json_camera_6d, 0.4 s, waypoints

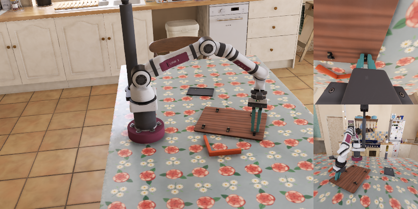R 437 109 1467, -7 99 11, 93 10 -34, 10. Camera 819, -7 -89 -46
{"arm": {"position": [0.437, 0.109, 1.467], "rotation": [0.349, -0.077, 0.934, 0.935, 0.104, -0.340], "gripper": 0.010}}

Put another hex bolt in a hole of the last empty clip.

{"arm": {"position": [0.437, 0.100, 1.462], "rotation": [0.349, -0.077, 0.934, 0.935, 0.104, -0.340], "gripper": 0.010}}
